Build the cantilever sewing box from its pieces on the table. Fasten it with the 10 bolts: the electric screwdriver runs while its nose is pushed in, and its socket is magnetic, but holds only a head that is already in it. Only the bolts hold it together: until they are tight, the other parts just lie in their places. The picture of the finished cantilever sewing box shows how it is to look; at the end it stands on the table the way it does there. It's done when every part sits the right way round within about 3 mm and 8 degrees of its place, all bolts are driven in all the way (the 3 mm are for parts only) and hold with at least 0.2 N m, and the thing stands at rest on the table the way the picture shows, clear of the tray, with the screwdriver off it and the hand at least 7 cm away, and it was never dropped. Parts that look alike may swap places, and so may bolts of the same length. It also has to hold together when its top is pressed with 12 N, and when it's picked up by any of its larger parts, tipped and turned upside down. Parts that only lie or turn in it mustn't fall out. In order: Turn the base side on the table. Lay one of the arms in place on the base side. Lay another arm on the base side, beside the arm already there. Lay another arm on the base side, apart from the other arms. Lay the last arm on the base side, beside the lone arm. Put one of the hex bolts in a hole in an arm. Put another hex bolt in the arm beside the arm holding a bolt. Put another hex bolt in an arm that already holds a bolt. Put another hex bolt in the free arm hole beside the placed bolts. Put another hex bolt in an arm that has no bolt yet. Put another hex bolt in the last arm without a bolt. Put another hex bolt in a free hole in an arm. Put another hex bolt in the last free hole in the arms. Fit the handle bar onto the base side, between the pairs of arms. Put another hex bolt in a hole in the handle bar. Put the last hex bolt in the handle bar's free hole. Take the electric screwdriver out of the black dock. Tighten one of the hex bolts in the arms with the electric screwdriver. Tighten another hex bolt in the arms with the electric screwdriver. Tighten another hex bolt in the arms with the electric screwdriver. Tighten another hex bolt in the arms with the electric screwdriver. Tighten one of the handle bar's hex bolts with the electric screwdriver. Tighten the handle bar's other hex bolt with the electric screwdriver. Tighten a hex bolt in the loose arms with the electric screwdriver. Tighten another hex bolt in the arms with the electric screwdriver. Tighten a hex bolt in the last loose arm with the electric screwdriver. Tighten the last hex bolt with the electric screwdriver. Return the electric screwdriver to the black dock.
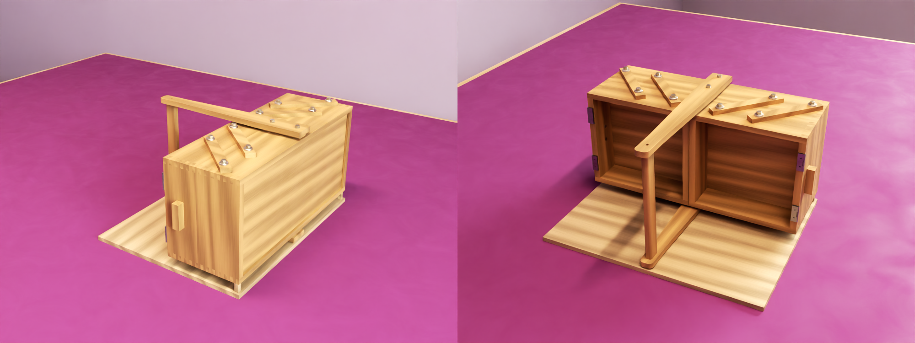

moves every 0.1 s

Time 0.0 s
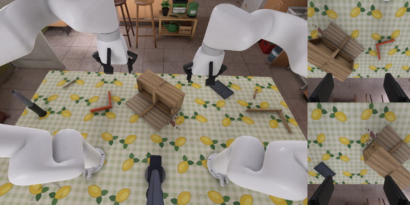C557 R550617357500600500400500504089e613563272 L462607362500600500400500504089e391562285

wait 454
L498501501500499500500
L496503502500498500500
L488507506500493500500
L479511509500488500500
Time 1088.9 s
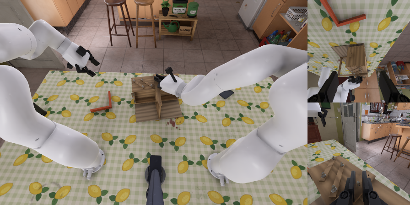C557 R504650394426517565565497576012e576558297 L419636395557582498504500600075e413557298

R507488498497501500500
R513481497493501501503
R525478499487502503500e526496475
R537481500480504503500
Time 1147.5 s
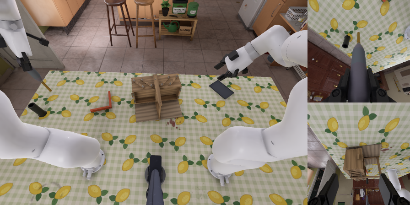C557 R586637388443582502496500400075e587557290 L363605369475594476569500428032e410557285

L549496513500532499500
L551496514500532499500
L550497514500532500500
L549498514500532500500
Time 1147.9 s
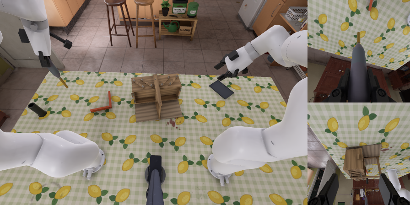C557 R586637388443582502496500400075e587557290 L383604375467594490529500404032e406558277

L550496515500532499500
L549495514500532499500
L548495514501532499500
L549498514501532500500
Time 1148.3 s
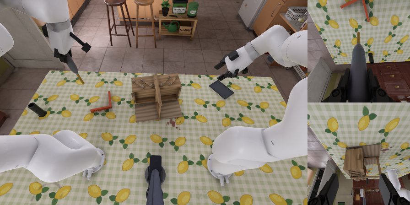C557 R586637388443582502496500400075e587557290 L404603381467594506483500401032e404560275

L551497513500532500500
L553497512500533500500
L553495512501532499500
L553496512500532499500
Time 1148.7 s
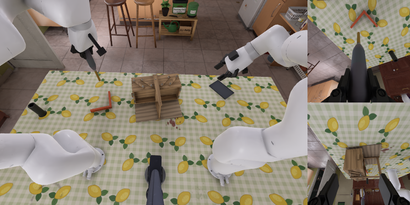C557 R586637388443582502496500400075e587557290 L426602386473594520440500420032e402560276

L551496513500532499500
L550496514500532499500
L550497515501532500500
L552500514500532500500
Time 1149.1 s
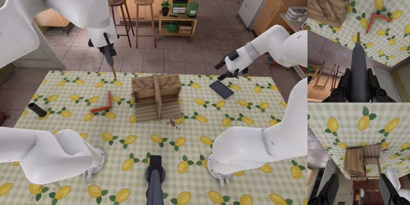C557 R586637388443582502496500400075e587557290 L445601391484594529413500451032e403559281

L550500513500531499500
L548501512500531499500
L537504510501525499500
L528507508501518499500
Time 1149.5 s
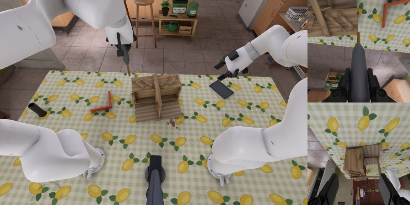C557 R586637388443582502496500400075e587557290 L466602396498594534400500495032e407557287

L516506505500510499500
L507505502500505500500
hold
hold
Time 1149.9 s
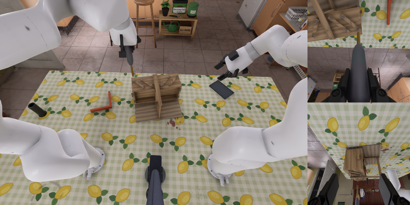C557 R586637388443582502496500400075e587557290 L469604397501594534400500502032e408557289

hold
hold
L500499500
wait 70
L500501499
L500505498e495501501
L500509498
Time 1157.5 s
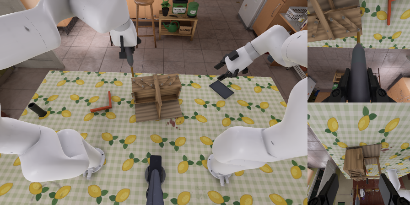C557 R586637388443582502496500400075e587557290 L469606396501594534400500502032e407557289

L500511499
L500510499
L500506499
L500504499
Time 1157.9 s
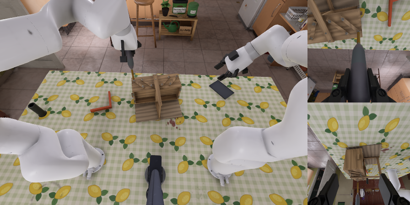C557 R586637388443582502496500400075e587557290 L469609396501594534400500502032e406557289

L500502500
L500503499
L499503499
L499503498
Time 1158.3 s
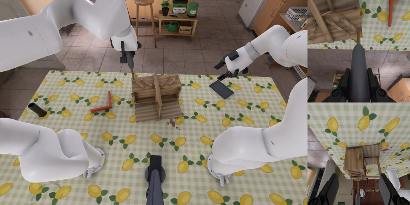C557 R586637388443582502496500400075e587557290 L469610396501594534400501502032e406557288

L499504499
L500505499
L500506498
L500507498
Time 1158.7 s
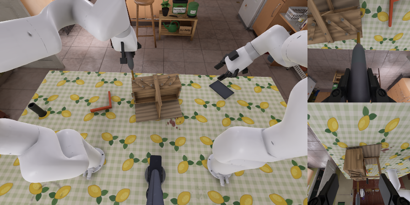C557 R586637388443582502496500400075e587557290 L469611395501594534400501502032e406557288

L500508499
L500507500
L500508499
hold
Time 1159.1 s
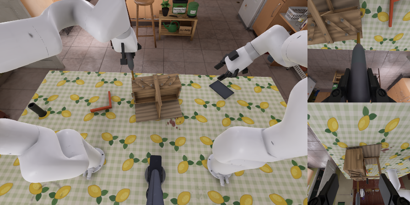C557 R586637388443582502496500400075e587557290 L469612395501594534400501502032e406557288

L499507499
hold
hold
L500507499
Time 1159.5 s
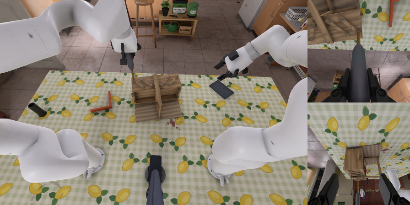C557 R586637388443582502496500400075e587557290 L469612395501594534400501502032e405557288

L500508499
hold
hold
hold
